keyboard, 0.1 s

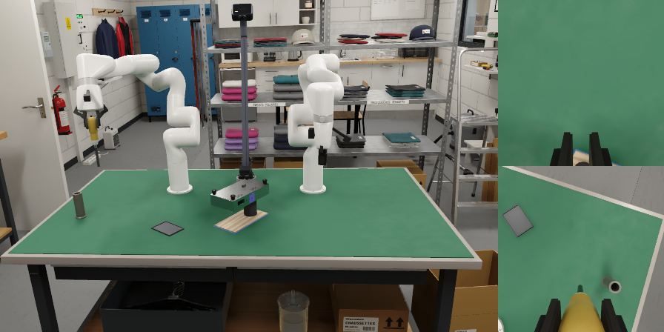R -657 379 1754, 8 93 -36, -97 -1 -25, 35. L 272 528 1640, 0 100 0, -26 0 -97, 14. Camera 797, -1 32 95, 100 3 0

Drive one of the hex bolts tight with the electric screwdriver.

R> d22 r8 w1 q4 x35
